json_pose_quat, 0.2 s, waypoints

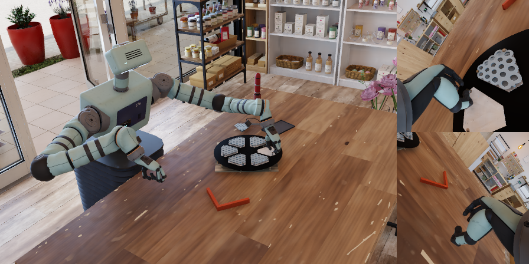R 504 -260 147, 0 0 -100, 98 18 0, 18, tips 14 18 91, 14 60 92, 5 36 62. L 699 286 43, -3 2 -100, -94 34 4, 7, tips 15 -25 91, 15 -53 91, 5 -36 62. Base. Camera 1402 -1101 1007, -55 68 -48, 80 59 -7
{"right": {"position": [0.504, -0.260, 0.147], "rotation": [0.000, 0.642, 0.767, 0.001], "gripper": 0.018, "thumb": [0.014, 0.018, 0.091], "index": [0.014, 0.060, 0.092], "middle": [0.005, 0.036, 0.062]}, "left": {"position": [0.699, 0.286, 0.043], "rotation": [0.008, 0.574, -0.818, -0.017], "gripper": 0.007, "thumb": [0.015, -0.025, 0.091], "index": [0.015, -0.053, 0.091], "middle": [0.005, -0.036, 0.062]}, "base": [0.000, 0.000, 0.000]}

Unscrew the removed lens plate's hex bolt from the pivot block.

{"right": {"thumb": [0.013, 0.018, 0.091], "middle": [0.005, 0.036, 0.063]}, "left": {"position": [0.698, 0.287, 0.041], "thumb": [0.015, -0.025, 0.090], "index": [0.015, -0.054, 0.091], "middle": [0.005, -0.037, 0.062]}}
